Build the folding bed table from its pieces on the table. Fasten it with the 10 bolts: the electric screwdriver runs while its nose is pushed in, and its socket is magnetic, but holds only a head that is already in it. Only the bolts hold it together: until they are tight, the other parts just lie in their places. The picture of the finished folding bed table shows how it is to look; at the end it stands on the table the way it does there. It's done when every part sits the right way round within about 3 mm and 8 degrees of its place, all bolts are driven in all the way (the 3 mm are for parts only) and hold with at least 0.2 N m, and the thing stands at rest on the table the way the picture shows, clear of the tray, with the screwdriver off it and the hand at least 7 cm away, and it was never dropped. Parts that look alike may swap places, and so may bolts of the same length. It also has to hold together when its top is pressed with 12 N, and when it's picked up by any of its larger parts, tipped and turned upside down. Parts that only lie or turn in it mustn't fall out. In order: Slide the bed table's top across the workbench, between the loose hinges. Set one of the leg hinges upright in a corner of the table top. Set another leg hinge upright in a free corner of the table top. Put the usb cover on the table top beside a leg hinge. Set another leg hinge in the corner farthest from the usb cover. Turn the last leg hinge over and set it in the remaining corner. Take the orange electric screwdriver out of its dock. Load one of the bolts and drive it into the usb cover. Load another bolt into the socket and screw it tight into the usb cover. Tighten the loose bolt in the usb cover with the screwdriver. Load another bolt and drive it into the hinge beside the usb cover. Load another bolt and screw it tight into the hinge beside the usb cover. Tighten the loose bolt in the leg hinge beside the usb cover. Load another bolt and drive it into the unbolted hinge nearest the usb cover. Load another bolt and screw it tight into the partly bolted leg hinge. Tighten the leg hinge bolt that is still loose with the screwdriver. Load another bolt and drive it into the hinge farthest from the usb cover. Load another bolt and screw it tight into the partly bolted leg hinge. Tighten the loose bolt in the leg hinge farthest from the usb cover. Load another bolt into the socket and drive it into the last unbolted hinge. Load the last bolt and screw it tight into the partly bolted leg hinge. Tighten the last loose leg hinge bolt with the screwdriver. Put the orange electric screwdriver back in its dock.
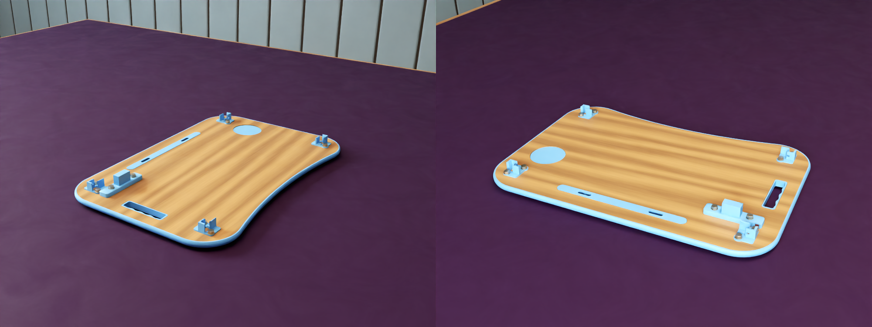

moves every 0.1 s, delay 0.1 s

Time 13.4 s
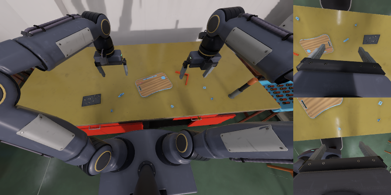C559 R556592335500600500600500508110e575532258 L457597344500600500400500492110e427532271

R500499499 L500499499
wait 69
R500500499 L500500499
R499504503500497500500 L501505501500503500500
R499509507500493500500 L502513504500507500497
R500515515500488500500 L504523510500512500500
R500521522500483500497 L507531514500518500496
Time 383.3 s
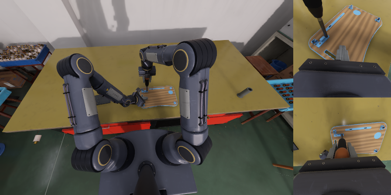C559 R500643370500600500600500508034e532546310 L500675352563564545557500418000e433566320

hold
hold
hold
hold
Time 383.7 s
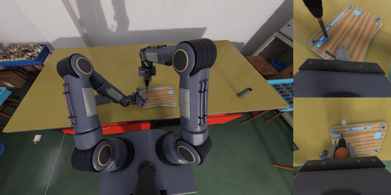C559 R500643370500600500600500508034e532546310 L500675352563564545557500418000e433566320

R500502499
R500499499
R499496500
R500493500
R500489499
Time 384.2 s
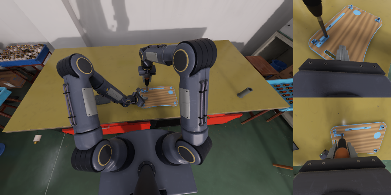C559 R500643370500600500600500508034e532545309 L500675352563563545557500418000e433566320

R500486499
R500489499
R501490499 L500500499
R501489498 L500496499499500501507
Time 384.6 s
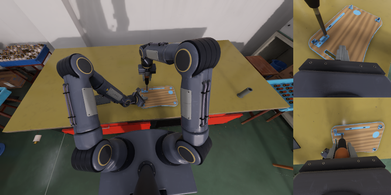C559 R500638370500600500600500508034e533544308 L500675352563564544557500418000e433565320

R505485496 L498488499499502502500
R510480492 L494481499498504503500
R515478489 L487481500496506505500
R517479488 L482485499495508506500
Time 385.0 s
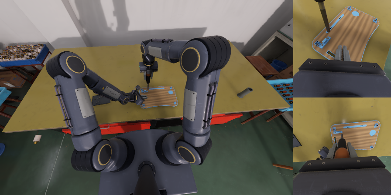C559 R504630367499600500600501508034e537540303 L497668352562568538553500415004e425560314

R518481487 L478486500496509507500
R518481486 L473489502496510510500e427534483
R519482485 L470491504496511511500
R519483485 L471493502495512511500
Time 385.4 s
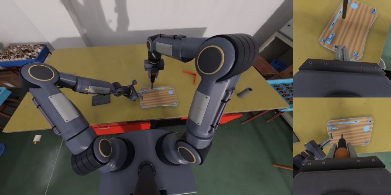C559 R512623362499600500600501508034e545535296 L486663353557579525540501408004e398571306

R521482485 L467494502495514513500e477517490
R524480484 L457496502495517516500
R523481484 L448498503495520519500
R517485487 L443501504496522521500
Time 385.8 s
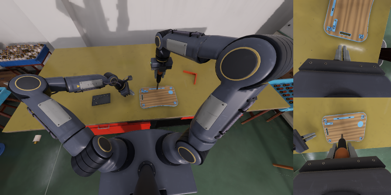C559 R521615355499600500600501508034e553532287 L467661355540591507515500401004e391576302

R509491492 L443504505498522522500
R504496496 L442504506501522521500
L442502507502523519500
L443502507503524516500
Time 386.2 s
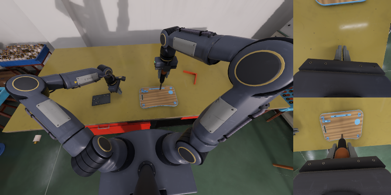C559 R524613353500600500600500508034e556531284 L441662358512599498481500402004e391574301

L445503507503526511500
R500499499 L446506506502528506500
L452509506501527503500
L457511506501525502500
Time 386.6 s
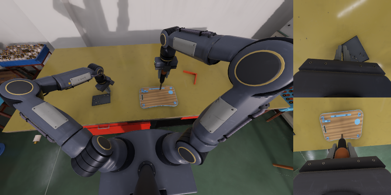C559 R524613353500600500600500508034e556531285 L418665361502600499444500417004e385577296

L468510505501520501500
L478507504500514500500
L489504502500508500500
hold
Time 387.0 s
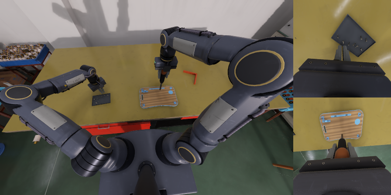C559 R524613353500600500600500508034e556531285 L408669363501600499427501432004e382581295

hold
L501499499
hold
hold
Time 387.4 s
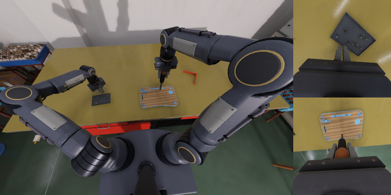C559 R524613353500600500600500508034e556531285 L407669363501600499426500432004e382581295

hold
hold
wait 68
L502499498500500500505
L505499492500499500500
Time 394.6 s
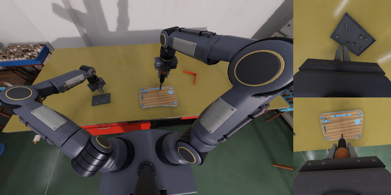C559 R524613353500600500600500508034e556531285 L408669363501600499427500432004e382581295

L509499485500497500500
L513499479500496500500
L516500477500496500500
L514499480500496500500
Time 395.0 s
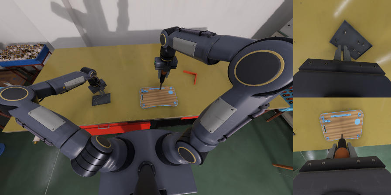C559 R524613353500600500600500508034e556531285 L412669356501600500430500429008e381577291

L510499485500497500500
L505499492
hold
hold
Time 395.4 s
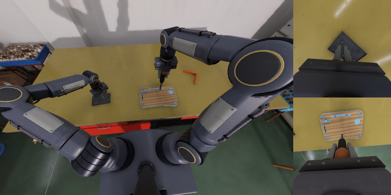C559 R524613353500600500600500508034e556531285 L415669351501600500432500427008e381575290

hold
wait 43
L500502499
L500508498
L501514498
